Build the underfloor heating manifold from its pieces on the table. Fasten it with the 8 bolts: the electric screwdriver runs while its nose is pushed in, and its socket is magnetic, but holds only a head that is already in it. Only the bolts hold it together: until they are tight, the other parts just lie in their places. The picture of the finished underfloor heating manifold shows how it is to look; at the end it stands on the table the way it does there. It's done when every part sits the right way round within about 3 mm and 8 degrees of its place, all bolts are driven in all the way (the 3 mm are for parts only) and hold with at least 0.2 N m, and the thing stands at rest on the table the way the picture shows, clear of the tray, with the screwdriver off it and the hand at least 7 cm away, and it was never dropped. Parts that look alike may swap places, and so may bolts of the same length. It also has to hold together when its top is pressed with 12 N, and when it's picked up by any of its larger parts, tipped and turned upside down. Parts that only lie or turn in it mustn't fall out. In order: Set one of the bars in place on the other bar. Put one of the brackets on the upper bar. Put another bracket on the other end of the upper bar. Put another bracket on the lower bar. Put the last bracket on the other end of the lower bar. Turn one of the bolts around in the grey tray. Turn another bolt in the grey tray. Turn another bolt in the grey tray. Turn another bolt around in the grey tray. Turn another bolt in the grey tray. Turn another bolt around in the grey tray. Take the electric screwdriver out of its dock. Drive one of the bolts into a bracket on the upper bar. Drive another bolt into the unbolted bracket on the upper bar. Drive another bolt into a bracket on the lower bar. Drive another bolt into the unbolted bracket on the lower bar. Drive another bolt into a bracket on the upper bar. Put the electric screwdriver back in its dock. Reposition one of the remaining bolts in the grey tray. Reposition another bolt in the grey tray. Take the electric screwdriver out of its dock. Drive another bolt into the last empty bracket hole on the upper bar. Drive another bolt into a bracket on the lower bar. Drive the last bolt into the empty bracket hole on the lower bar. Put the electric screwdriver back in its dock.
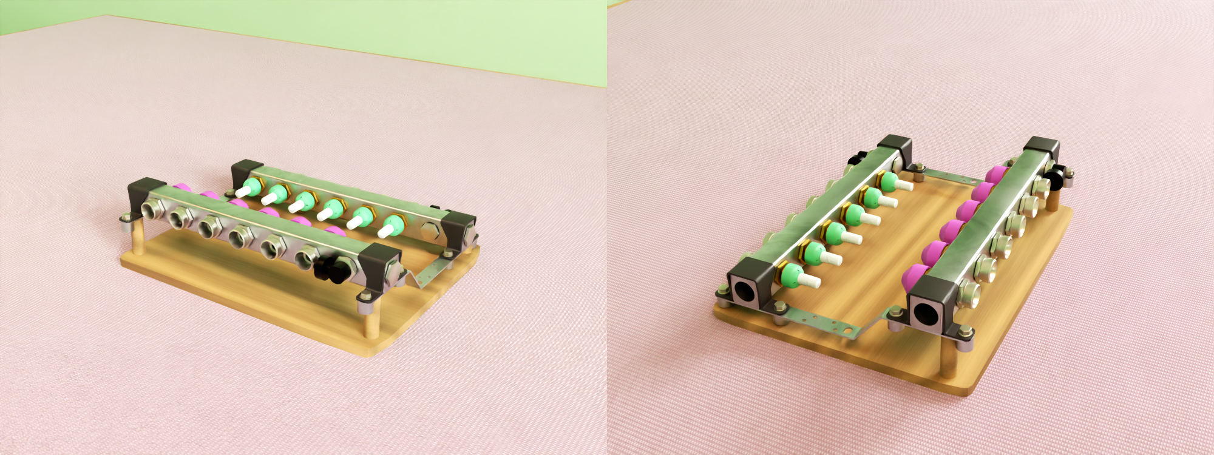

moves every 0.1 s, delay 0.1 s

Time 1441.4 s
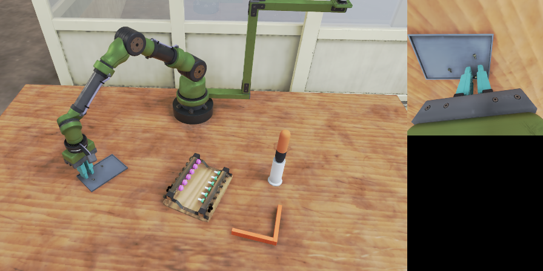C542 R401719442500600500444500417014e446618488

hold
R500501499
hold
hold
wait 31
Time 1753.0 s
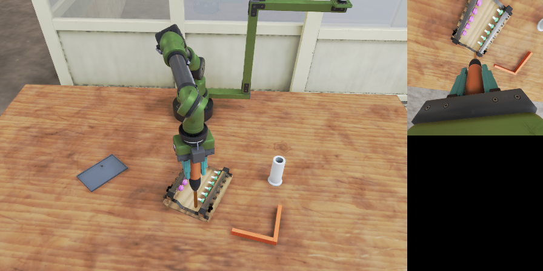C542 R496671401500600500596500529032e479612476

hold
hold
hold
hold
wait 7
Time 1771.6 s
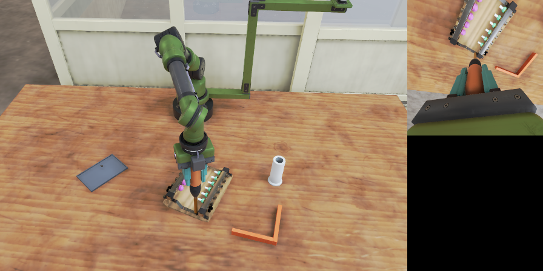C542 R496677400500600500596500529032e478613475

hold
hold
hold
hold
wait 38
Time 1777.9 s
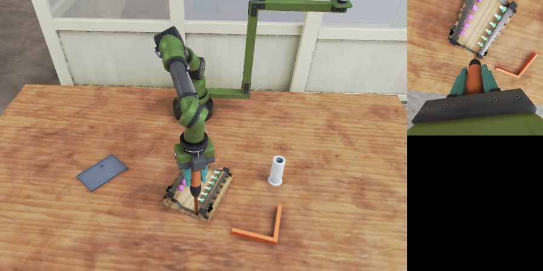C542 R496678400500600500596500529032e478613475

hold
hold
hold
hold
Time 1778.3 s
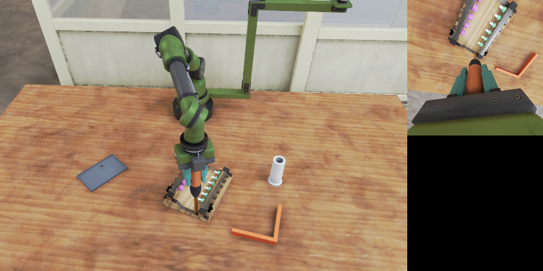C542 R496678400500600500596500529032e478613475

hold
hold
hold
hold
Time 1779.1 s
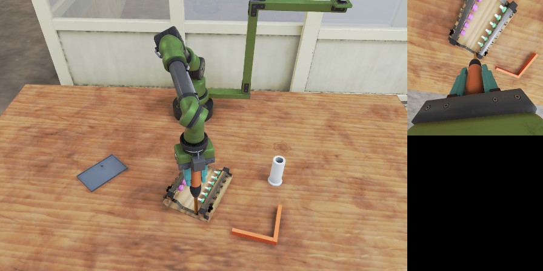C542 R496678400500600500596500529032e478613475

hold
hold
hold
hold
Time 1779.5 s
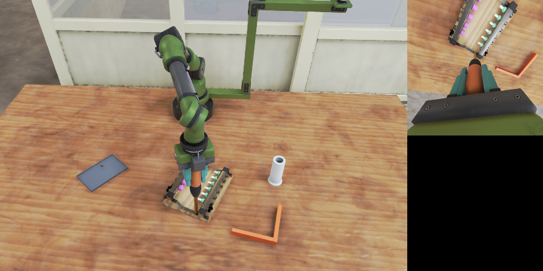C542 R496678400500600500596500529032e478613475

hold
hold
hold
R500503500
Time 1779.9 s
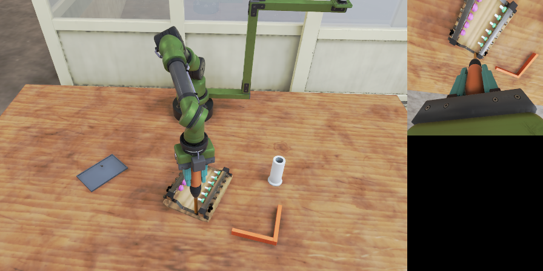C542 R496678400500600500596500529032e478613475

R500504500
hold
R500504500
R500504500
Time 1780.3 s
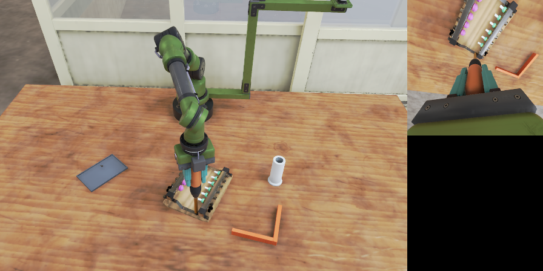C542 R496678400500600500596500529032e478613475

R500505499
hold
R500505500
hold
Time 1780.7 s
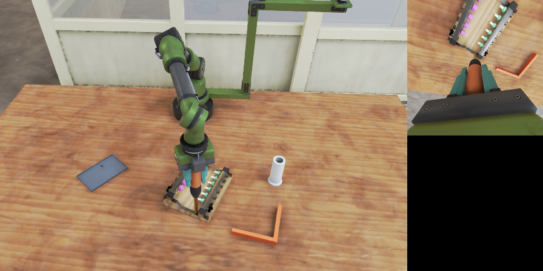C542 R496679400500600501596500529032e478613475

hold
hold
hold
hold
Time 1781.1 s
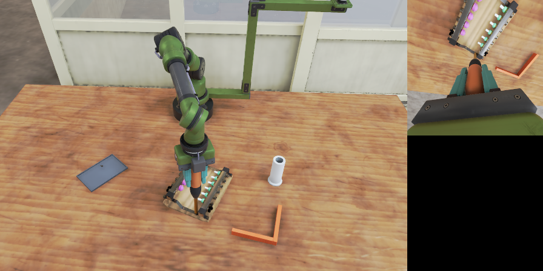C542 R496679400500600501596500529032e478613475

hold
hold
hold
hold
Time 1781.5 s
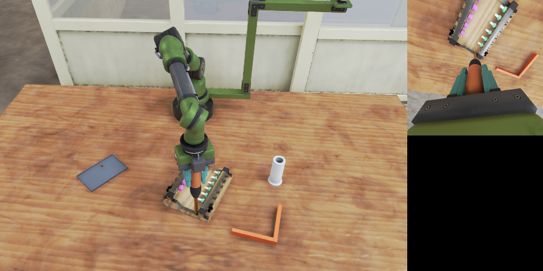C542 R496679400500600501596500529032e478613475

hold
hold
hold
hold
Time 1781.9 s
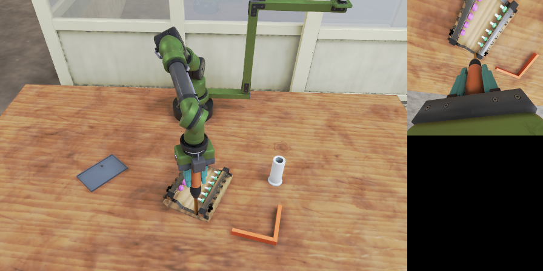C542 R496679400500600501596500529032e478613475

hold
hold
hold
hold
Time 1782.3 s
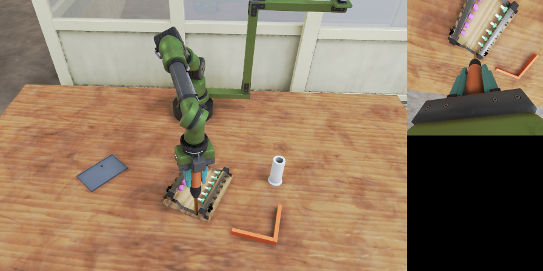C542 R496679400500600501596500529032e478613475

hold
hold
hold
R500503500
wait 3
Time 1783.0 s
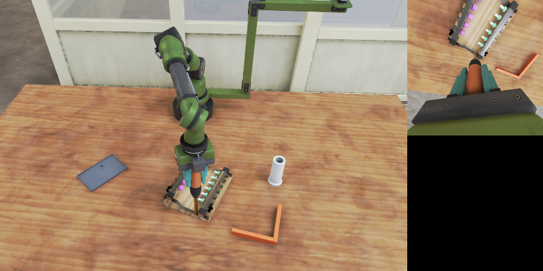C542 R496679400500600501596500529032e478613475

hold
hold
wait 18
R500498500500499500500
R500492500500497500500
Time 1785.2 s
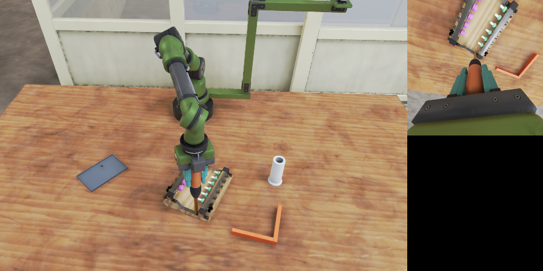C542 R496679400500600501595500530032e478613475

R500491499500497499500
hold
hold
hold
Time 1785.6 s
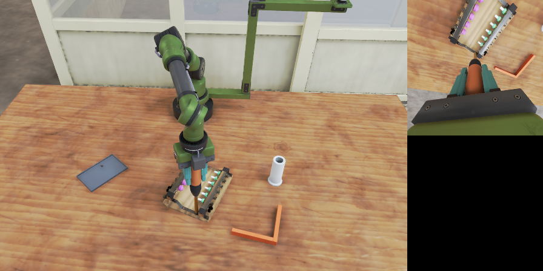C542 R496677400500600501595499532032e478613475

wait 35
R500497501
R500493501
R500488501
R499483500
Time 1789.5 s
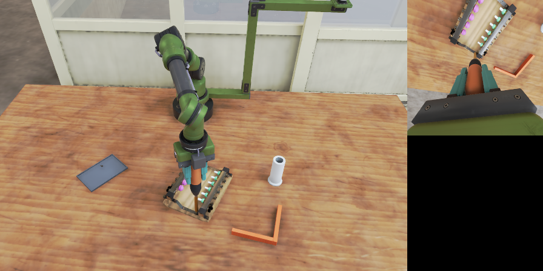C542 R496675400500600501595499532032e478612476

R499483501
R500487501
R500492501
R500496500
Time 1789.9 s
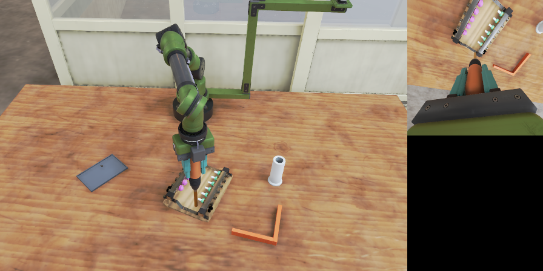C542 R496669401500600501595499532032e479611476

hold
hold
hold
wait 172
R500496500
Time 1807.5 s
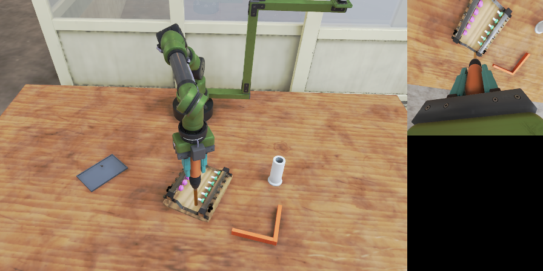C542 R496669401500600501595499532032e479611476

R499491500500499501500
R493485503501496505500
R484480507503490510500
R473484513506483515500
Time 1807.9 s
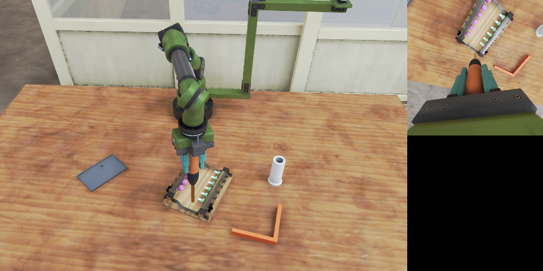C542 R492663402493600502592506539032e481610477

R464494517511478520500
R460505520515476522500
R460513521519476521500
R460519521522478519500
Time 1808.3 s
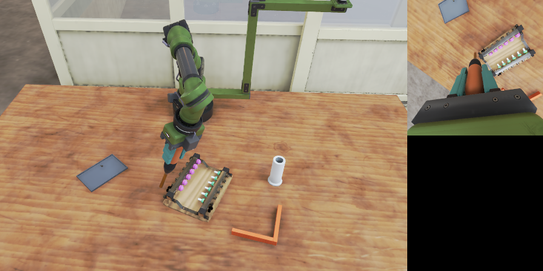C542 R476664410461591514569519570032e484608478

R462523521525480517500
R464525522527483515500e500510490
R467527521528485513500
R469530520529487511500
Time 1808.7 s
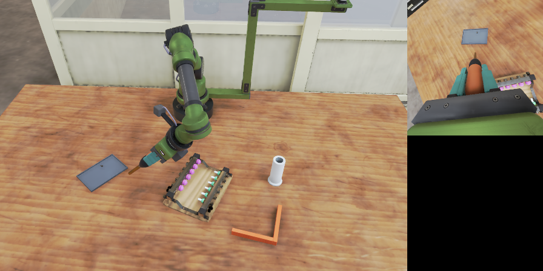C542 R459677420435568534543497590032e485612474

R471534518529489509500
R474535516527491507500
R478534513523494505500
R485531510517496503500
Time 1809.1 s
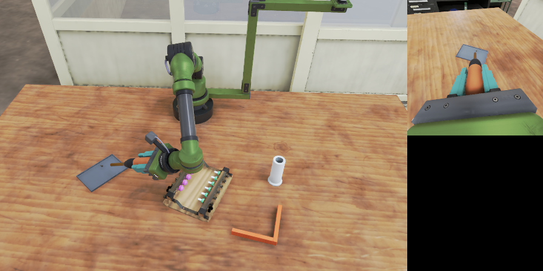C542 R450690426425548546535469589032e486622466

R491528506511498502500
R495522503506499501500
R497514501503500501500
R499507501
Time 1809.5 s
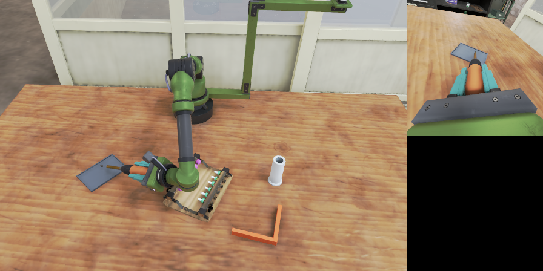C542 R447700428423541550534460585032e486630462

hold
hold
hold
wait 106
R502499502499498501500
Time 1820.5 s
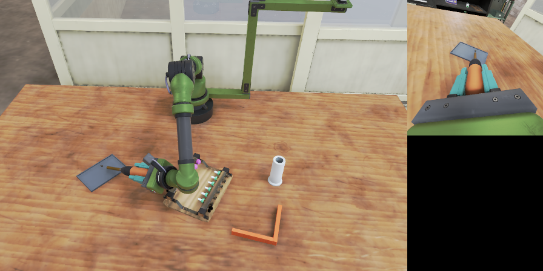C542 R447700428423541549534460585032e486630461

R505499506498496502500e497490506
R505499508497495502500
R504499507497496502500
R503499505498498502500
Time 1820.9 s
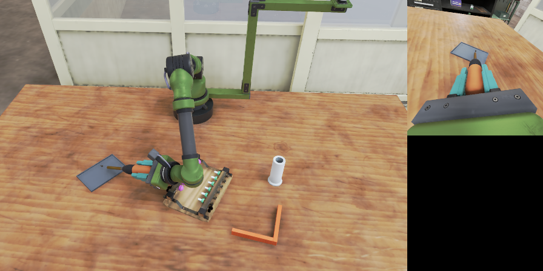C542 R449700431420541543529464589032e485626464

hold
hold
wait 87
R499500501
R497502502
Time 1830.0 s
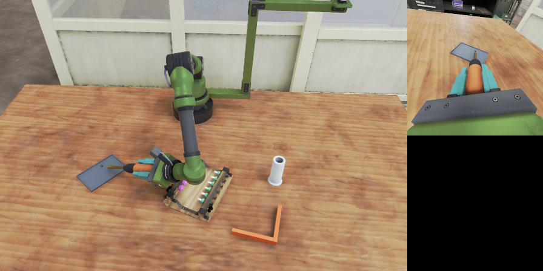C542 R449700431419541542529465589032e485625464

R494503503
R490505504
R488505505
R490505505
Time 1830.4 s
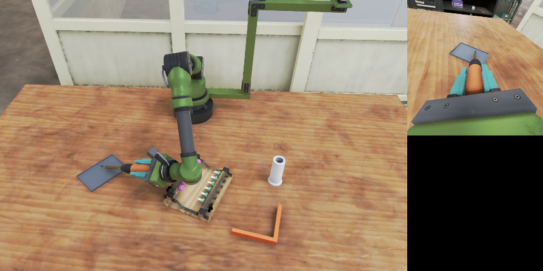C542 R445702433419541542529465589032e483625464

R493503504
hold
R499500500
hold
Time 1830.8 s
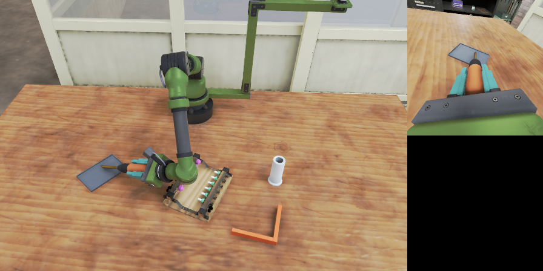C542 R443703434419540542529465589032e482625464

hold
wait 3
R498499502
R495499504
R493499505
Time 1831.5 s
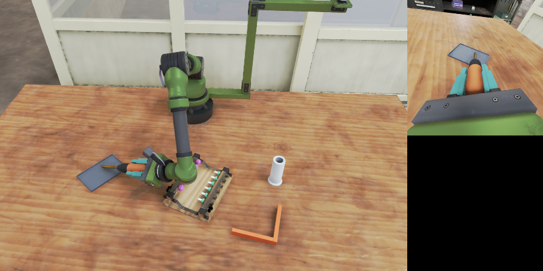C542 R442703435419541542529465589032e481625465

R492499504
R493499503
R496499502
R498499502
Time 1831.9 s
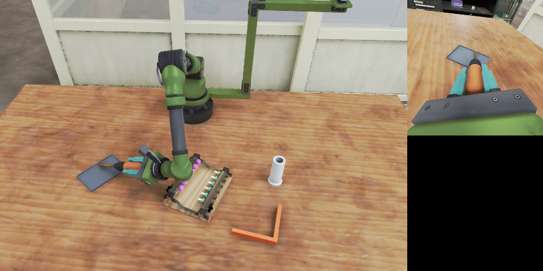C542 R439703436419541542529465589032e479624466

R498498501
R498499501
R498500501
R499500502
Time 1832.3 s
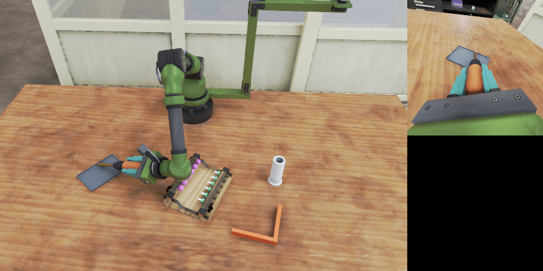C542 R438703437419541542529465589032e479623466

R500499501
R502498499
R504497497
R509495495
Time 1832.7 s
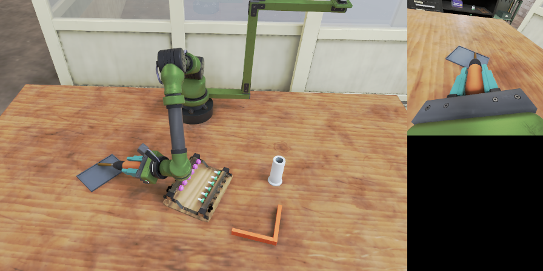C542 R439702436419541542529465589032e480623466

R513492494
R513492494
R510495495
hold
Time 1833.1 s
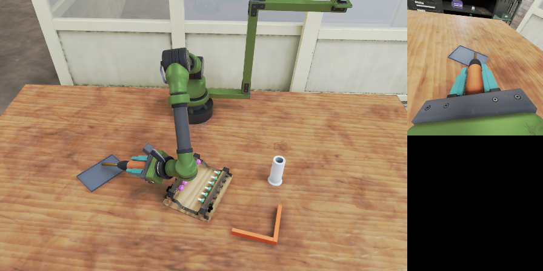C542 R445700434419541542529465589032e483623466

R502499500
R500499500
hold
hold
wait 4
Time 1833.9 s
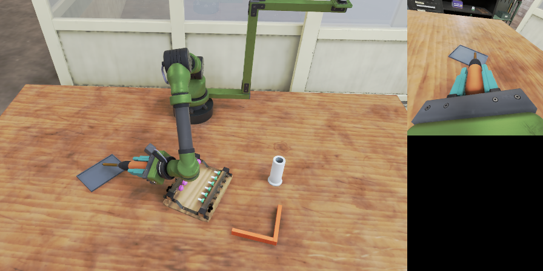C542 R445699434419541542529465589032e483623466

hold
hold
hold
hold
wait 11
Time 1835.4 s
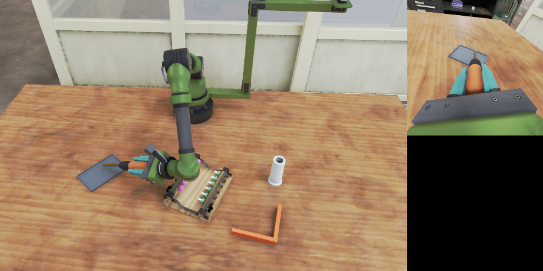C542 R445699434419541542529465589032e483623466

hold
hold
hold
hold
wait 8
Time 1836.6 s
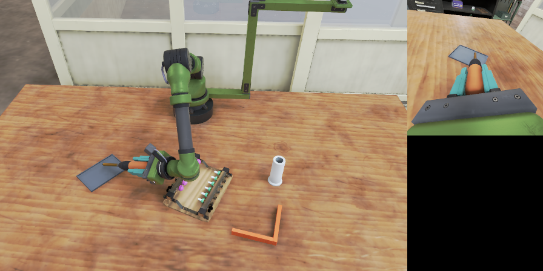C542 R445699434419541542529465589032e483623466

hold
hold
hold
hold
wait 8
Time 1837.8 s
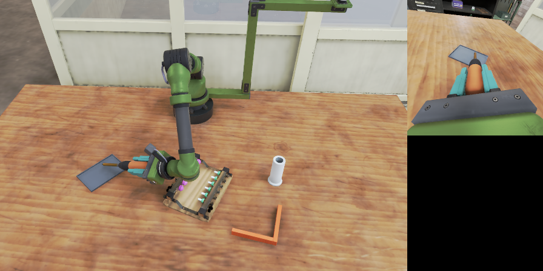C542 R445699434419541542529465589032e483623466

hold
hold
hold
hold
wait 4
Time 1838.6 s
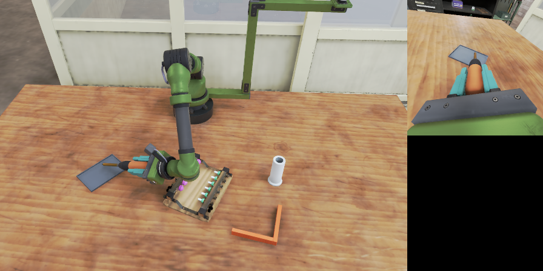C542 R445699434419541542529465589032e483623466

hold
hold
hold
hold
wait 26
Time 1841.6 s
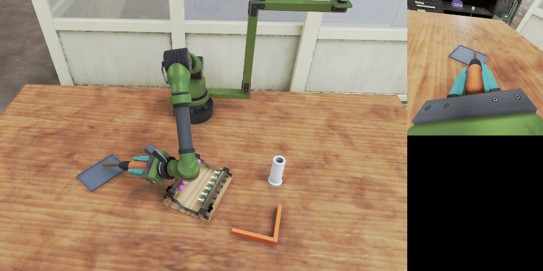C542 R445699434419541542529465589032e483623466

hold
hold
hold
hold
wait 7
